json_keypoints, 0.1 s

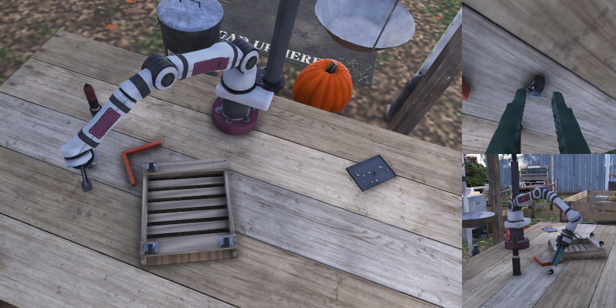R 395 -350 56, -33 -36 -88, 56 -82 12, 30. Camera 806 200 986, -54 -13 -83, -33 94 7
{"arm": {"points": [434.0, -307.7, 161.0, 380.8, -329.8, 52.8, 409.0, -370.9, 59.0]}}

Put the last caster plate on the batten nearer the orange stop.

{"arm": {"points": [435.3, -306.8, 156.9, 383.5, -327.4, 47.8, 404.1, -372.0, 57.9]}}
